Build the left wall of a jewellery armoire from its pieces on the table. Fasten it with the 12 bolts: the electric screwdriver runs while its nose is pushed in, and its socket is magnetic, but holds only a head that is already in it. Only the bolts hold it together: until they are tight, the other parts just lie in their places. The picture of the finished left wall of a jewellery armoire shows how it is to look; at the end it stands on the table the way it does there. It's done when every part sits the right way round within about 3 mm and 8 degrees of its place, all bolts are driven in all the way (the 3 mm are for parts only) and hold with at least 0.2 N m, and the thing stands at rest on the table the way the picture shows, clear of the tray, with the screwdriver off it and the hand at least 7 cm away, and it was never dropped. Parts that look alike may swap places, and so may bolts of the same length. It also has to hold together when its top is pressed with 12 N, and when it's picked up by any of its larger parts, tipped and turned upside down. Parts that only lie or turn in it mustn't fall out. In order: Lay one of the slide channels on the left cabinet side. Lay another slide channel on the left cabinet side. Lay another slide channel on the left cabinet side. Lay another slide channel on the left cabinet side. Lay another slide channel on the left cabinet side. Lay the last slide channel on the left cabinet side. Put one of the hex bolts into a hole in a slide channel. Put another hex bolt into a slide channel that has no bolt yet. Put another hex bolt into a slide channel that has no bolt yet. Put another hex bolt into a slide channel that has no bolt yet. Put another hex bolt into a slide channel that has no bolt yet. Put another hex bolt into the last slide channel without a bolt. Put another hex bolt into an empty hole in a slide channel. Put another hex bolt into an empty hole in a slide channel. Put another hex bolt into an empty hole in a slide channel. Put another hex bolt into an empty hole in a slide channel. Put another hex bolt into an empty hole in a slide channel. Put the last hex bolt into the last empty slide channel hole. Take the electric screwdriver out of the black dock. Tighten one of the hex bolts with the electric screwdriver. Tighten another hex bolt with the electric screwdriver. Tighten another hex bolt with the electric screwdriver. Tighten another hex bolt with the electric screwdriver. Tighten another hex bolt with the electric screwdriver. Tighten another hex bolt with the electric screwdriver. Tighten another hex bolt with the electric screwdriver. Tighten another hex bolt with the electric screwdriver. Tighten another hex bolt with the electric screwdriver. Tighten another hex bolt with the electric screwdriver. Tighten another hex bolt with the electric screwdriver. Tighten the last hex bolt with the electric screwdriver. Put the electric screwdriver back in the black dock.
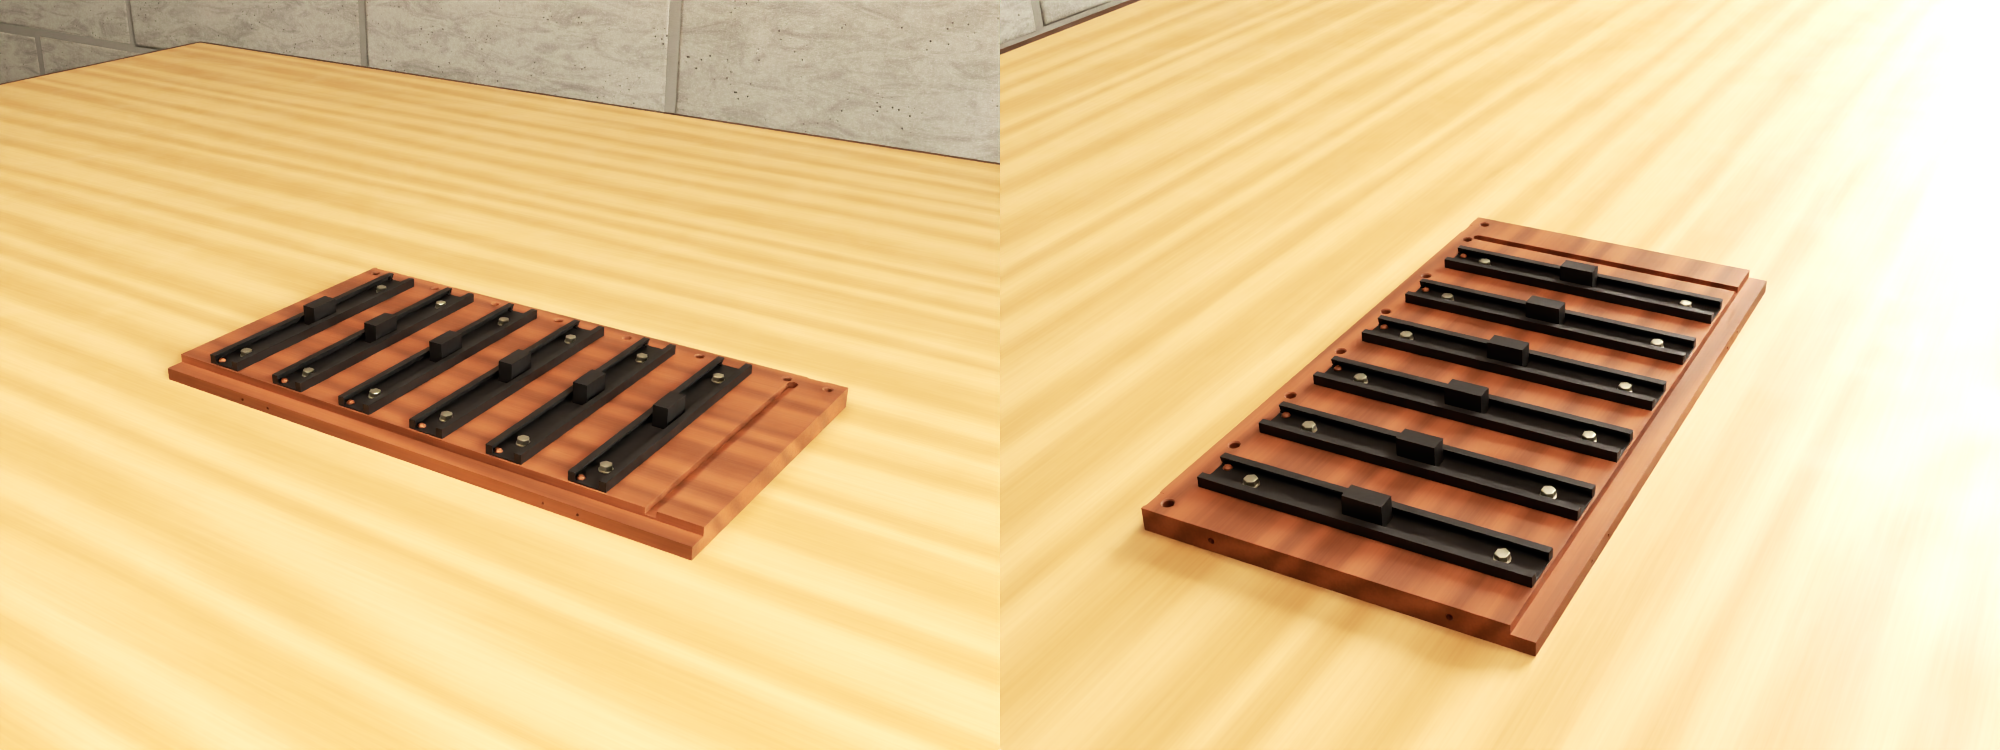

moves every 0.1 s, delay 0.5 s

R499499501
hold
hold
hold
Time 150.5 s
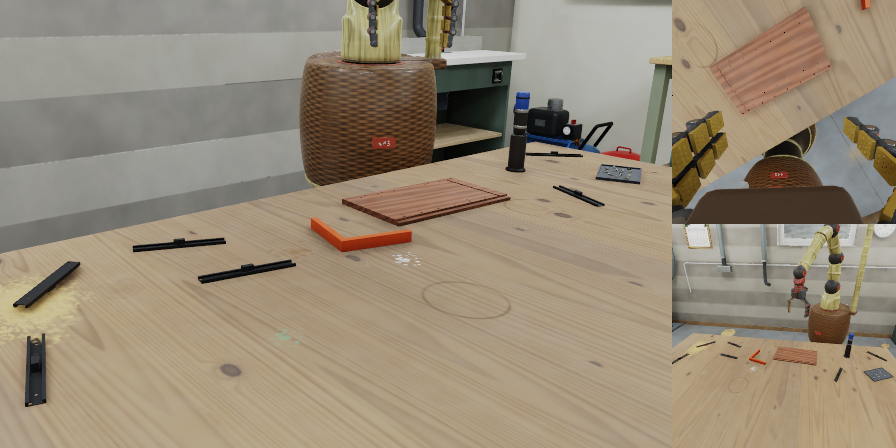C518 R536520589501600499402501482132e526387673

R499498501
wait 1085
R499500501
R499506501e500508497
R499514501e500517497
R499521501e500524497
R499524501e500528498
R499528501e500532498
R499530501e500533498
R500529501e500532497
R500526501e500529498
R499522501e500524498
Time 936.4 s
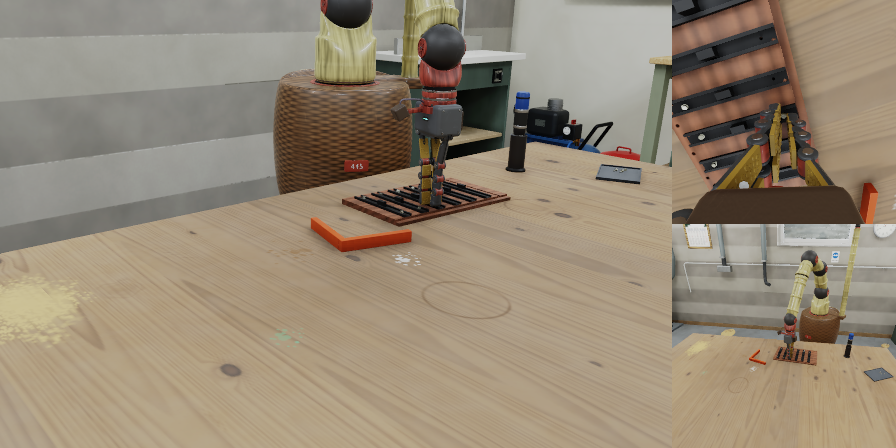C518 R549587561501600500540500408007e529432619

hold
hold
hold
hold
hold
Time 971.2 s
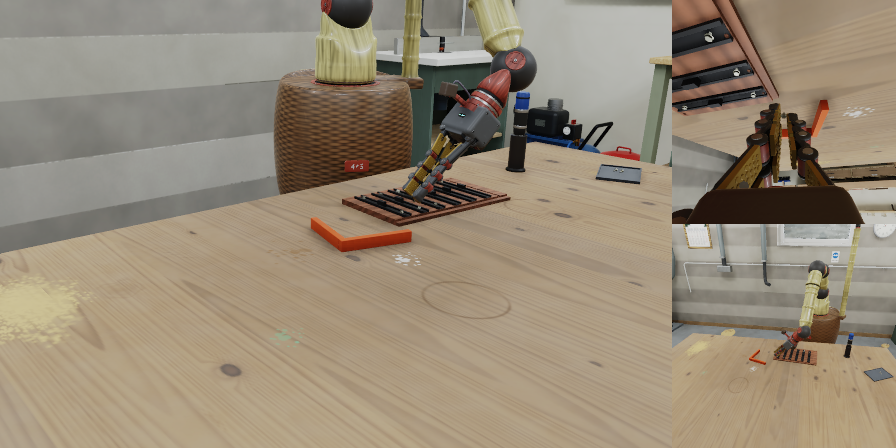C518 R542579543447581476541500409007e545440621

R515504526509500482500
R511507519506500486500
R507510512504500491500
R503510506503500495500
R501507503
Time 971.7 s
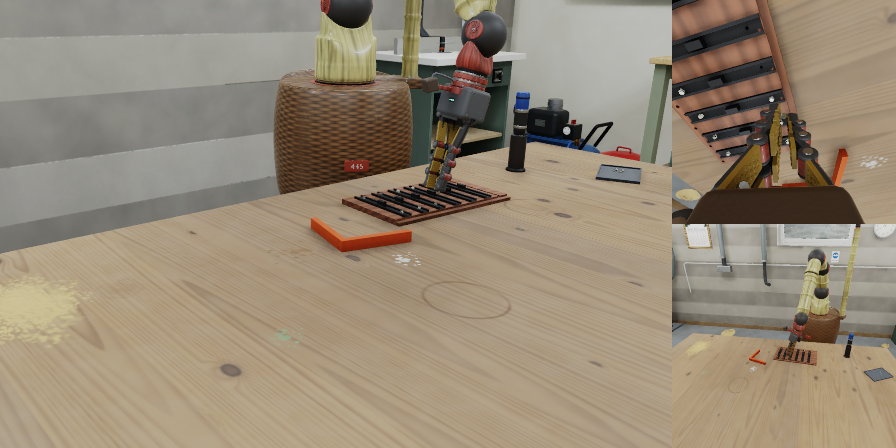C518 R553579561483598492541500409007e536428627

R500503501
R499500501500500499500
hold
hold
hold
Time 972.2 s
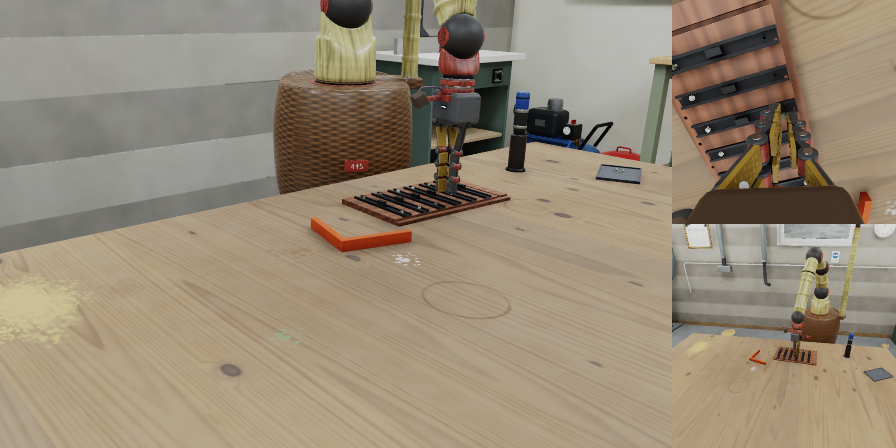C518 R558584568500600501541500409007e534429625

hold
hold
hold
hold
hold
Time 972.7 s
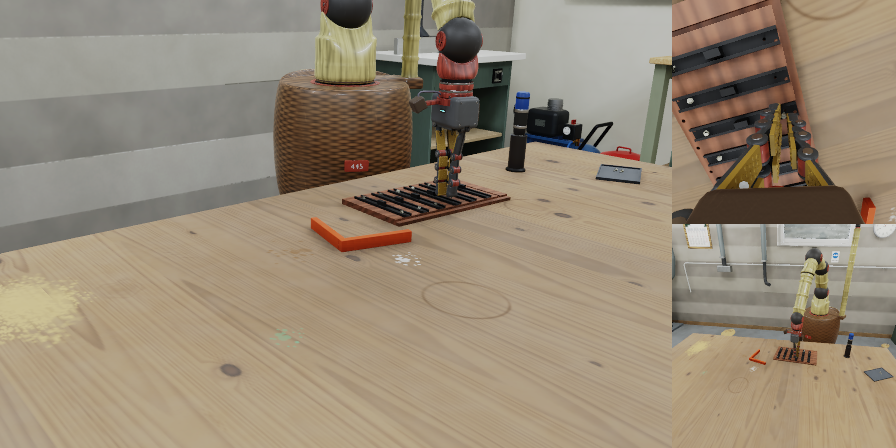C518 R558585568501600501541500409007e534430625

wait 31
R499499501
R499501500
R500503500
R500503500
R499502501
R499500501
hold
R499498500
hold
R499498501
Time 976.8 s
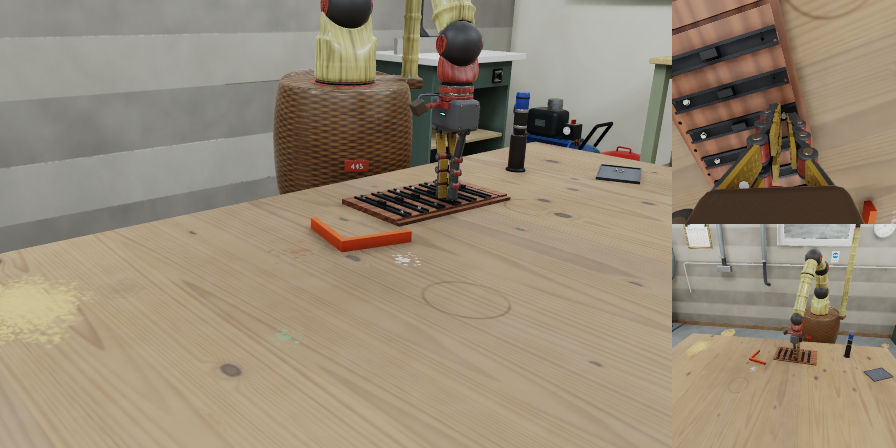C518 R558586567501600501541500409007e534431624

hold
R500499501
R500499500
R499499499
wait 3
R499499501
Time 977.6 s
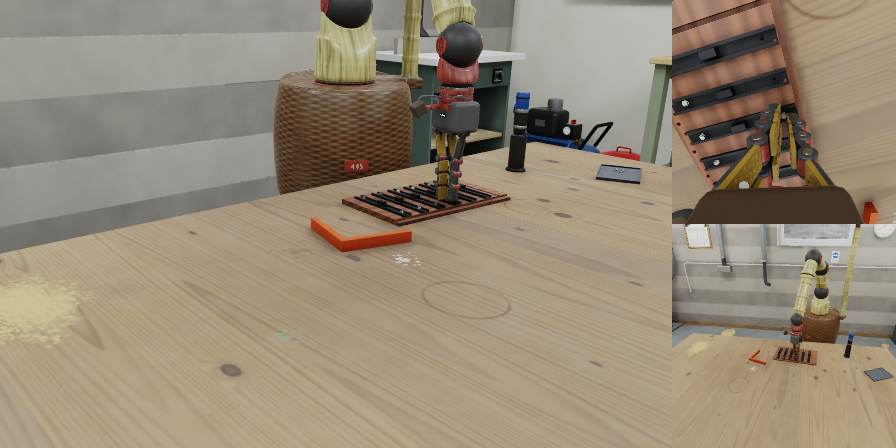C518 R558587567501600501541500409007e534431623

hold
R499500502
hold
hold
hold
R499499500
